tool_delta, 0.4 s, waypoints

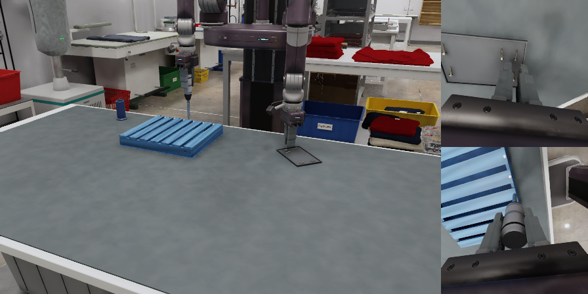R -135 340 1494, -1 100 1, 47 -1 88, 33. L 249 497 1253, 0 100 0, -25 0 97, 12. Base. Camera 532, 0 38 92, 100 0 0

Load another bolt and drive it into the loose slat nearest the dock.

R503501500500500500467 L500500500 B500500500
